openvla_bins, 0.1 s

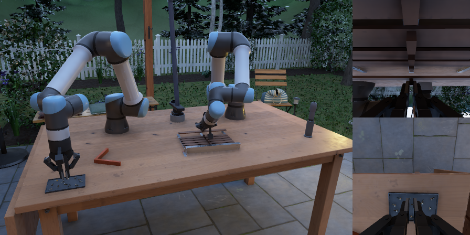R -429 213 1014, 0 95 32, -95 10 -31, 8. L 158 61 1535, -15 36 92, -98 6 -18, 7. Camera 612, 1 -95 -32

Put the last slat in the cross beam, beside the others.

128 128 128 128 128 128 27 127 129 128 127 126 129 0
